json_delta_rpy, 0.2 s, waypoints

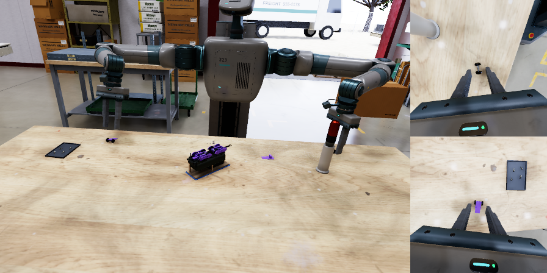R 379 -523 75, 27 -6 -96, -21 -98 1, 44. L 372 438 25, 0 1 -100, -95 -31 -1, 44. Base. Camera 1369 -67 527, -90 -4 -44, -7 100 4

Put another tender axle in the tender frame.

{"right": {"position": {"x": 0.7, "y": 0.4, "z": -0.2}, "rotation": {"roll": -0.1, "pitch": 0.0, "yaw": -0.1}}, "left": {"position": {"x": 2.7, "y": -9.8, "z": 14.0}, "rotation": {"roll": 0.1, "pitch": -0.1, "yaw": 33.9}}, "base": {"forward": 0.1, "left": 0.3, "turn_left": 0.0}}
